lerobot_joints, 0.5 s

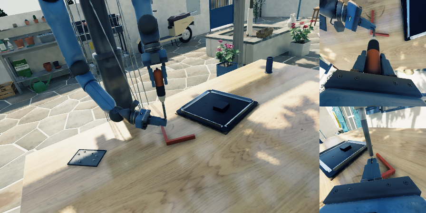R joints -16 -1 62 109 -35 58, 495 32 837, 62 75 -24, 77 -64 1, 2. L joints -23 13 112 -1 -108 0, 511 38 1035, 29 -10 -95, 38 93 2, 39. Torso joints 776. Base. Camera 1183 -272 1342, -80 35 -49, 47 87 -16
{"right_j1.pos": -16.2, "right_j2.pos": -1.4, "right_j3.pos": 62.4, "right_j4.pos": 109.0, "right_j5.pos": -34.9, "right_j6.pos": 57.8, "right_grip.pos": 2, "left_j1.pos": -23.0, "left_j2.pos": 13.1, "left_j3.pos": 112.4, "left_j4.pos": -1.1, "left_j5.pos": -107.9, "left_j6.pos": 0.2, "left_grip.pos": 42, "t1.pos": 775.6, "forward.pos": 0.0, "left.pos": 0.0, "turn_left.pos": 0.0}

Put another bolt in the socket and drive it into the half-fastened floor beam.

{"right_j1.pos": -16.2, "right_j2.pos": -1.5, "right_j3.pos": 62.5, "right_j4.pos": 109.1, "right_j5.pos": -35.0, "right_j6.pos": 57.8, "right_grip.pos": 5, "left_j1.pos": -22.9, "left_j2.pos": 12.5, "left_j3.pos": 112.3, "left_j4.pos": -1.1, "left_j5.pos": -107.3, "left_j6.pos": 0.1, "left_grip.pos": 31, "t1.pos": 775.7, "forward.pos": 0.0, "left.pos": 0.1, "turn_left.pos": 0.0}
